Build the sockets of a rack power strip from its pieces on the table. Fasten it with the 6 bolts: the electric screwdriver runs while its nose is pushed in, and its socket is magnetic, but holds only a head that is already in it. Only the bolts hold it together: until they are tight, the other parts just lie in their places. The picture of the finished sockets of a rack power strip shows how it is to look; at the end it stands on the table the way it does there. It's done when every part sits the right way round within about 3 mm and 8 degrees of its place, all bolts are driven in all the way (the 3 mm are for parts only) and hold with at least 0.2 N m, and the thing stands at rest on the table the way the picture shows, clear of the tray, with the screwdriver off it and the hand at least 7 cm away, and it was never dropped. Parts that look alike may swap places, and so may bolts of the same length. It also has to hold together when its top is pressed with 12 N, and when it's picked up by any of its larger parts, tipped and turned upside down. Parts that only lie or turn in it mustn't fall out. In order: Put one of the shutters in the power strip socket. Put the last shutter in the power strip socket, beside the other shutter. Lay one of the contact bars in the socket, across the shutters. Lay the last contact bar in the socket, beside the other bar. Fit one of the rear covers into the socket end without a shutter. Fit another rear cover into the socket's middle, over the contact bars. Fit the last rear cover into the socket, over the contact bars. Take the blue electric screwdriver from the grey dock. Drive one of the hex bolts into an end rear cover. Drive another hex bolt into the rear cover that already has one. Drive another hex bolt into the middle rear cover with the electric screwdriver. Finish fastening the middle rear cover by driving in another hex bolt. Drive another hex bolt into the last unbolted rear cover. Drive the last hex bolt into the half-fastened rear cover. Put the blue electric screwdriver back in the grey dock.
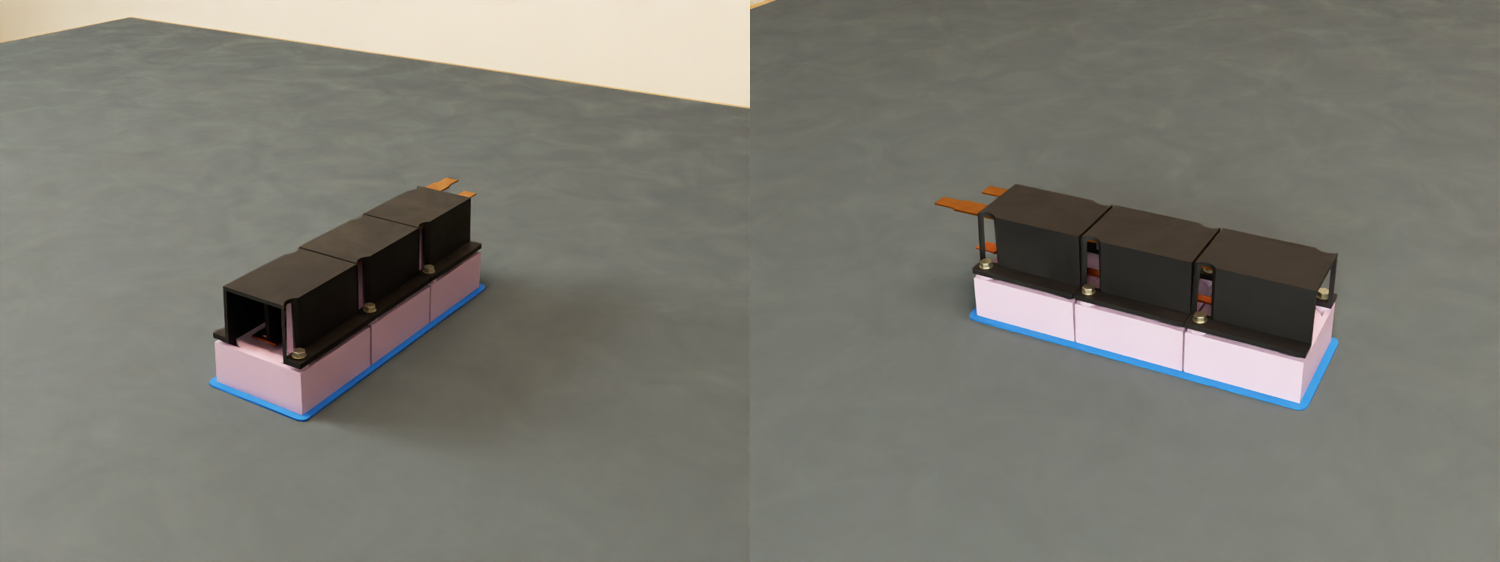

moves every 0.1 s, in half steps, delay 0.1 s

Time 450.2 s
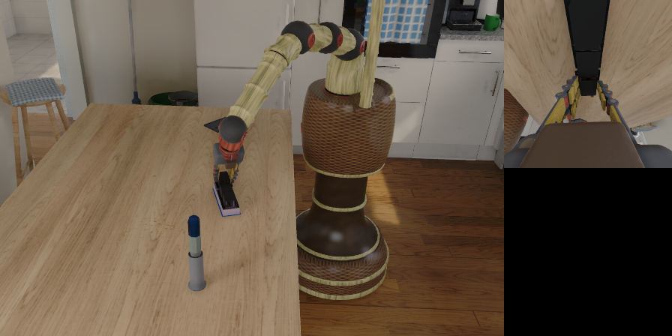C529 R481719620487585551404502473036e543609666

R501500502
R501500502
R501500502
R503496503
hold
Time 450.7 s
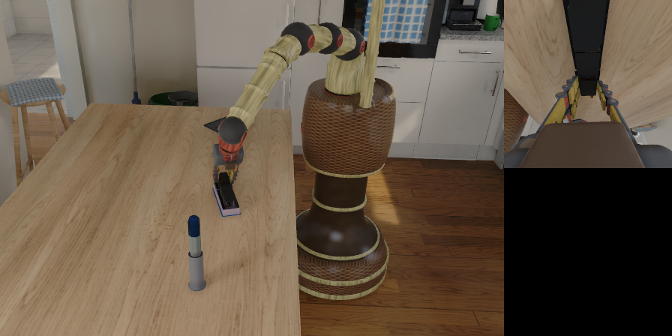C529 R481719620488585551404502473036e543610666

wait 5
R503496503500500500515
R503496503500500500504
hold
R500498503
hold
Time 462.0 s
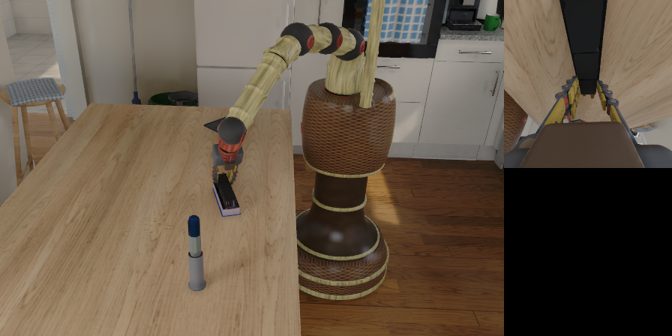C529 R481720620487585551404502473037e542611666

hold
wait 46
R501498502
hold
hold
hold
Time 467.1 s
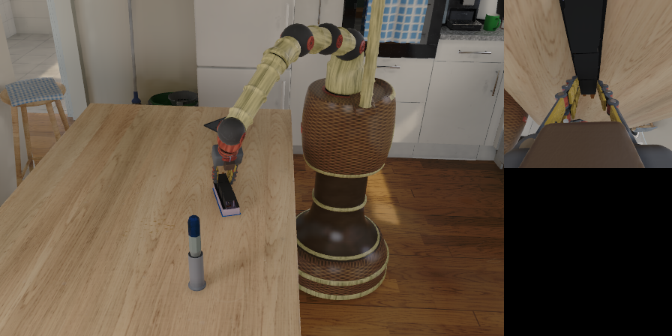C529 R481720620488585551404502473037e542612666

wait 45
R503498503498500501514
R503498503498500501513
hold
hold
R503494503500500500500
hold
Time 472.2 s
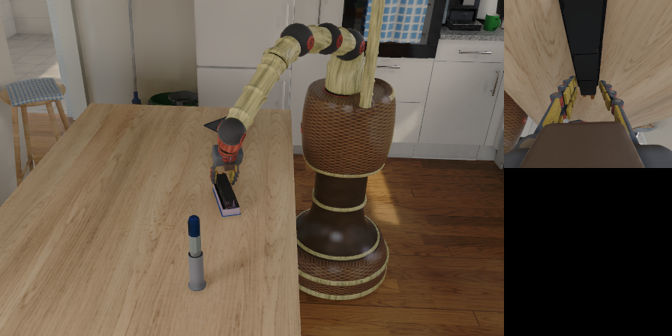C529 R481720620487585550404502473050e542611666

hold
R501492502
R501488502
R501480502
R501472502
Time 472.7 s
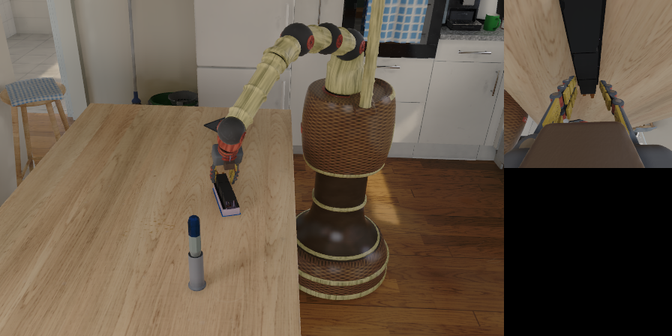C529 R480719619488585551404502473050e542610666

R503466503
R504464502
R504468502
R504478502
R503488503
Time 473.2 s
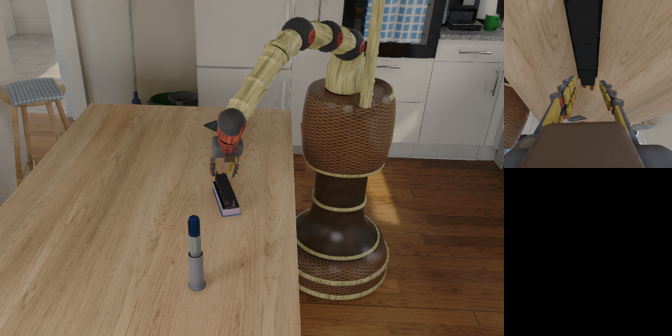C529 R481712619487585550404502473050e543606667

hold
hold
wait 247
R503494503
R503488503
R503480503
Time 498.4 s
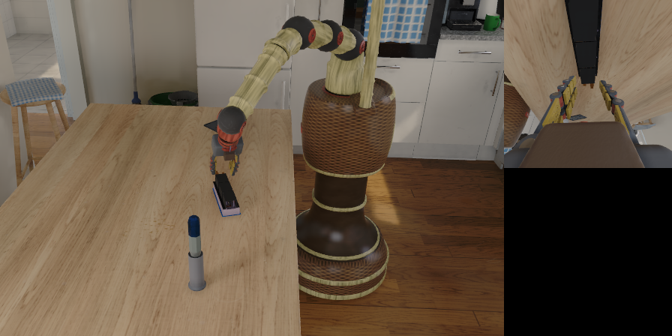C529 R481711619488585551404502473050e543605668

R503468503
R501458502
R501448502
R503442503
R503436503
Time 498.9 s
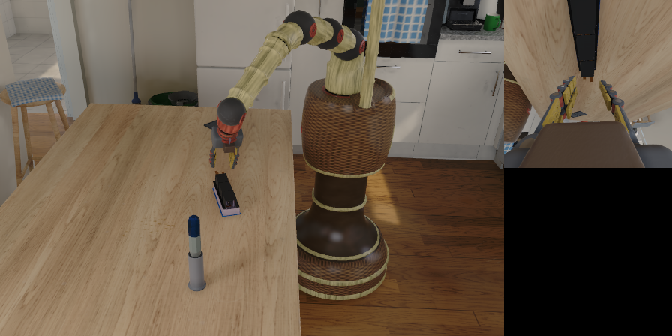C529 R480701619487585550404502473050e544599669

R504434505
R504436505
R503436503
R501442502
R501448502
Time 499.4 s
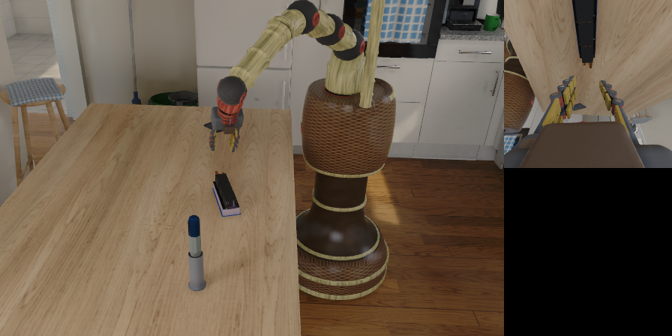C529 R481685619487586550404502473050e546592672

R503462503
R503474503
R501486502
hold
hold
